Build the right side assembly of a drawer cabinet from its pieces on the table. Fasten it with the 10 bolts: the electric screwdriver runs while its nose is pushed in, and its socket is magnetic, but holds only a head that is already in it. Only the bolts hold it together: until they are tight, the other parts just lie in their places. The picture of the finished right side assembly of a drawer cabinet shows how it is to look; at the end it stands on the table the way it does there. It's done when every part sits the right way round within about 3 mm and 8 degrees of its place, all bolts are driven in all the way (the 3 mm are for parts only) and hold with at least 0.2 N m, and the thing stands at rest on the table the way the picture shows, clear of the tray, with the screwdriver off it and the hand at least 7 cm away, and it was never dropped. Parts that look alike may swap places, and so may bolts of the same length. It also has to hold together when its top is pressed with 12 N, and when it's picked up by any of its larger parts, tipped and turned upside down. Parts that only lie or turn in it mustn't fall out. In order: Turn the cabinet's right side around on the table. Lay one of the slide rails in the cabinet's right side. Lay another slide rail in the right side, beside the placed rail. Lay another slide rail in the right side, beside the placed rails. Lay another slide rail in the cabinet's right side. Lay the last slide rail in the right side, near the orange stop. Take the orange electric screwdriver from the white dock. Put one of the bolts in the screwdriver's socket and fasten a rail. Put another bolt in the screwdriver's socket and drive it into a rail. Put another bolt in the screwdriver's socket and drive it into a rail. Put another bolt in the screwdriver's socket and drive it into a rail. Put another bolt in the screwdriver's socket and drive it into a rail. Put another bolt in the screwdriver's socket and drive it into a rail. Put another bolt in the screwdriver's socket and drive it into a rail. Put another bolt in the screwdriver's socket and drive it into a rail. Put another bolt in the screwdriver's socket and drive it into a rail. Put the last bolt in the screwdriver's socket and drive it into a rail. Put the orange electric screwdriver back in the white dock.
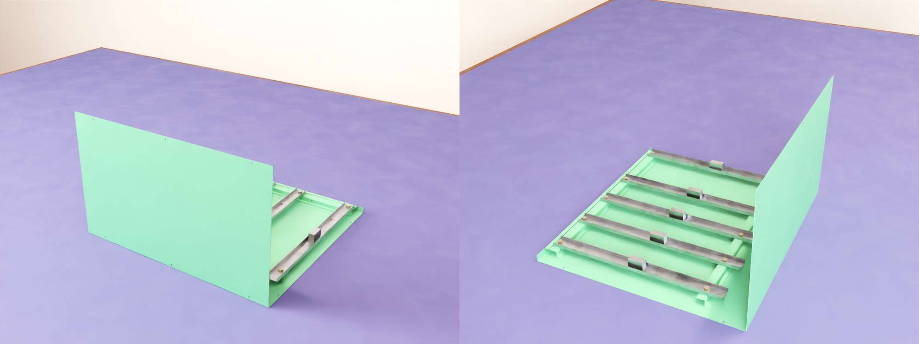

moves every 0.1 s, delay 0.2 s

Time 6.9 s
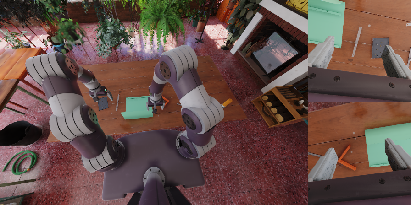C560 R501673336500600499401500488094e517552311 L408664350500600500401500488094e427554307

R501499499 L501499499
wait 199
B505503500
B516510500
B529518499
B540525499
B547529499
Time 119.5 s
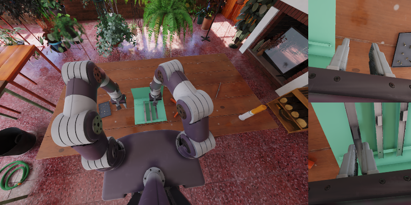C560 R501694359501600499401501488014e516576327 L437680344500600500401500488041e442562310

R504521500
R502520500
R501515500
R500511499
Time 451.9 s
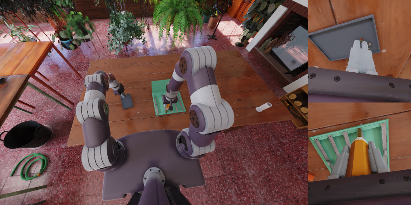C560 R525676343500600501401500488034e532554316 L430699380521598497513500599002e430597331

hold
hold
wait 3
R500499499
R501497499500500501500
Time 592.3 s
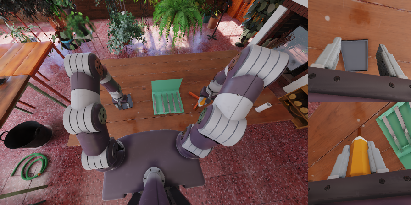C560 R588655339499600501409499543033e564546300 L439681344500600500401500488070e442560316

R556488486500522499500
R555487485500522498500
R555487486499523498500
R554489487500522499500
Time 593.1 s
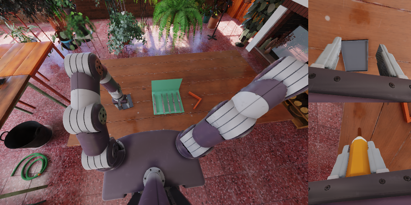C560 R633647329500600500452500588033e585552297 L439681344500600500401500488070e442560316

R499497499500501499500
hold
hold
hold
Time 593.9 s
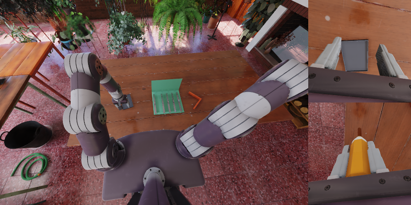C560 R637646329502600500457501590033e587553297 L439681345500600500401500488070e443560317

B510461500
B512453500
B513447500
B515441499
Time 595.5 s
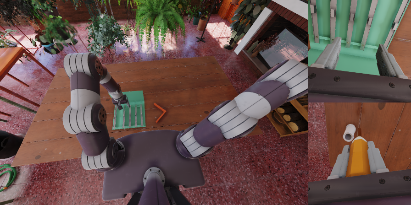C560 R635647328501600500457501590033e586552297 L438681344499600500401499488070e442560317

B503487500
hold
hold
hold
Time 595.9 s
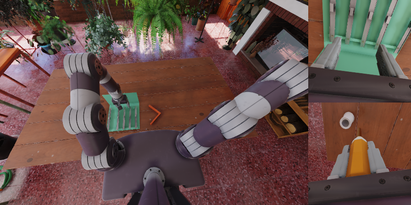C560 R635647328501600500457501590033e584552296 L438681344500600500401499488070e440560316

hold
hold
hold
hold
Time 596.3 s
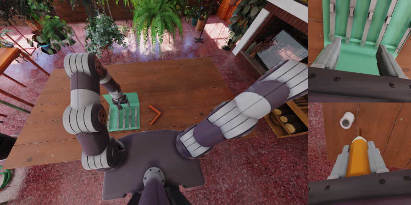C560 R636647329501600500457501590033e586553297 L439681344500600500401500488070e442560317

hold
hold
R499498499
hold
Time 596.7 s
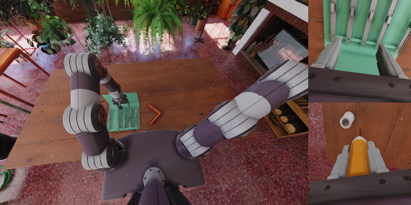C560 R636647329501600500457501590033e586553297 L439681344500600500401500488070e442560317

hold
R499497496
R498495487
R498495478
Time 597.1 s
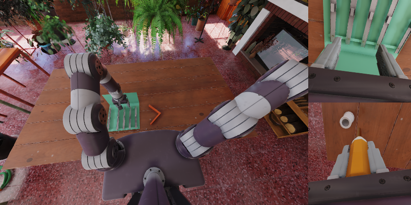C560 R636647328501600500457501590033e585553296 L439681344500600500401500488070e442560316

R499495474500499500500
R499496476
R500499482
R499502489500500500500
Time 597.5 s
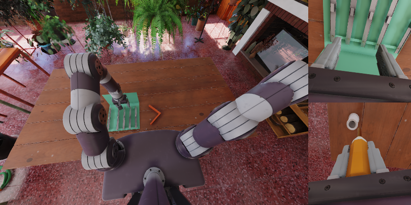C560 R636646320501600500456500590033e584550291 L439681344500600500401500488070e442560317

R499501495
hold
R499497498
hold
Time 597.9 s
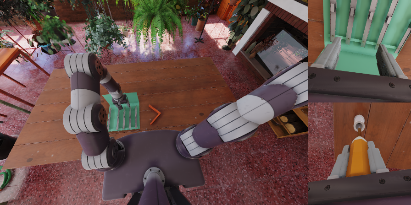C560 R636647316501600500456500590033e584550290 L439681344500600500401500488070e442560317

hold
hold
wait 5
R499499499 L499497496500500500524
R499502499 L500487487
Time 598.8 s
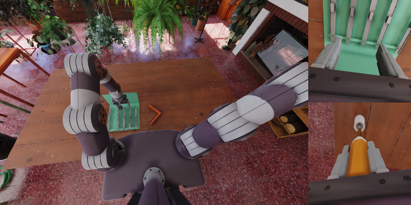C560 R636647316501600500456500590033e584550290 L439681344500600500401500488070e442560317

R500507498 L501477479
R501517498 L502476476
R500525498 L502481479
R499530500 L501489488
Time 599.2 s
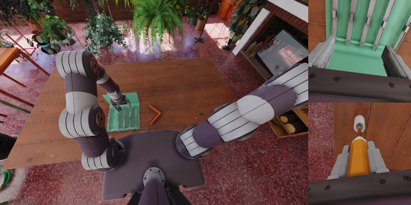C560 R637653316501600500456500590033e586552291 L440673337499600500401500488094e443553310

R499531501
R498531500
R498530498
R499524498
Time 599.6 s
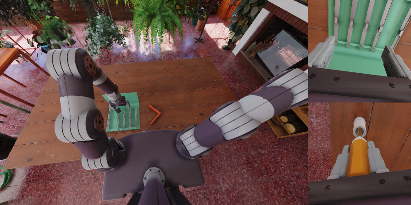C560 R636665316501600500456500590033e592559294 L440671335500600500401500488094e443550307

R499518499
R499513499
R498510498
R499505499
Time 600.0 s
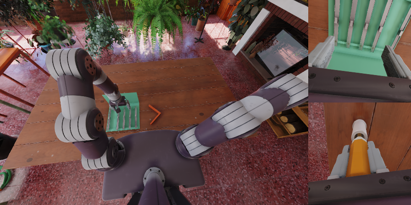C560 R636675316501600500456500590033e595564296 L440671335500600500401500488094e443550307

R500502499
R500501499
hold
hold
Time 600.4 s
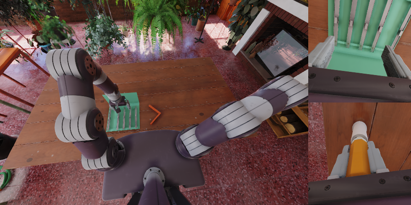C560 R636677316501600500456500590033e596566296 L440671335500600500401500488094e443550307

hold
R501500499500500499524
hold
R499500499
hold
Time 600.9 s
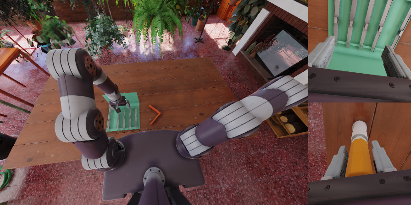C560 R637677316501600500456500590057e596566296 L440671335500600500401500488094e443550307

hold
hold
hold
hold
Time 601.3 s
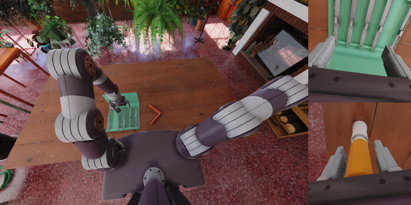C560 R636677316501600500456501590057e596566296 L440671335500600500401500488094e443550307

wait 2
R499494499
R499488498
R499476498
R498465498
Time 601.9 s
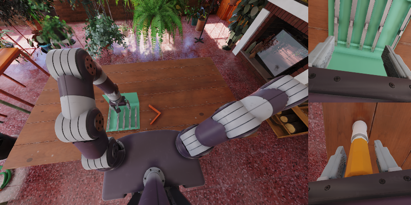C560 R636674316501600500456501590057e595564295 L440671335500600500401500488094e443550307

R498458499
R499455500
R499461499
R500471499
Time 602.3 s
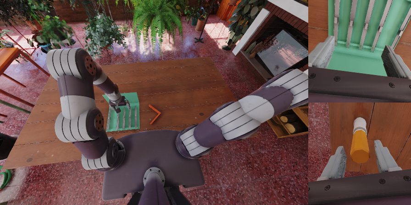C560 R636659316502600500456501590057e589555292 L440671335500600500401500488094e443550307

R500483499
hold
hold
hold
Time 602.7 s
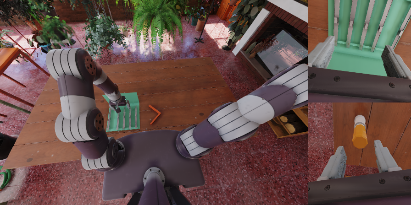C560 R636651316502600500456501590057e586551291 L440671335500600500401500488094e443550307

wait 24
L496499498
L483497494
L467495490
L455494485
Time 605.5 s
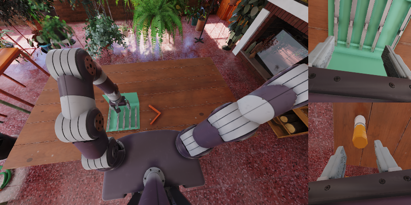C560 R636651316501600500456501590057e586551291 L439671334500600500401500488094e441550306

L448493482
L446492481
L446492482
L446492483
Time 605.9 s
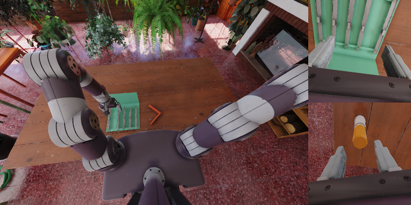C560 R636651316501600500456501590057e586552291 L417668328501600500401501488094e429548300

R499499499 L446492483
L445493483
L444494482
L444494482
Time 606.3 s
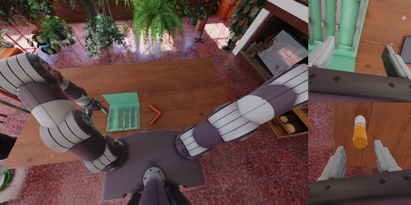C560 R636651316501600500456500590057e586551291 L398665322501600501401501488094e417548293

L444493483
L446493483
L451494484
L460495486
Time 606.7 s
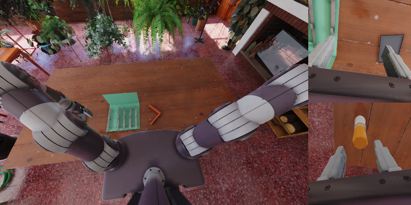C560 R636651316501600500456501590057e586551291 L372662314501600500401501488094e407551288

L470496490
L484498494
hold
hold
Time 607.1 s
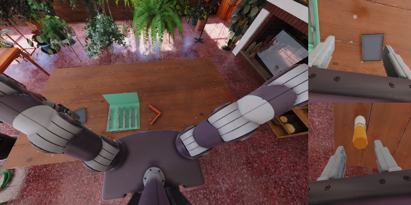C560 R636651316502600500456501590057e586551291 L360661310500600500401500488094e401554285

L500499500
hold
hold
hold
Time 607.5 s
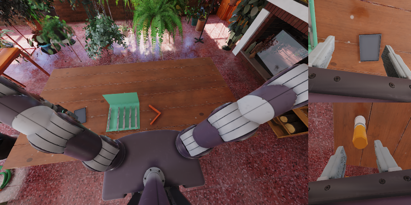C560 R636651316502600500456501590057e586551291 L359661309500600500401500488094e401554285

hold
hold
hold
hold
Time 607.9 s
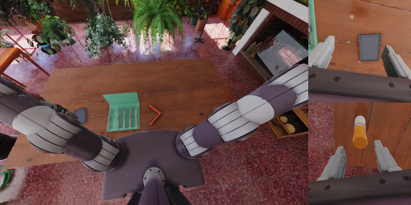C560 R636651316502600500456501590057e586551291 L359661309500600500401500488094e401554285

hold
hold
hold
hold
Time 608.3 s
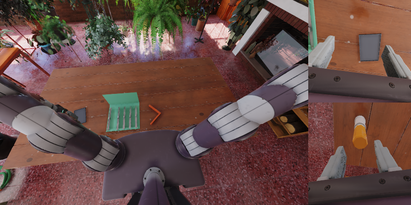C560 R636651316502600500456501590057e586551291 L359661309500600500401500488094e401554285

done
